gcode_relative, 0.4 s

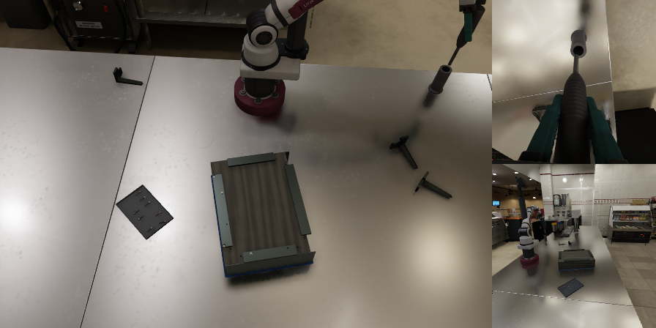R -76 607 248, 14 37 -92, -94 34 0, 32. Camera 981 36 1108, -54 -5 -84, -8 100 0

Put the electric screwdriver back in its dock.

G91 G1 X-4.2 Y1.6 Z-57.2 A0.0 B0.0 C0.0 S0.2
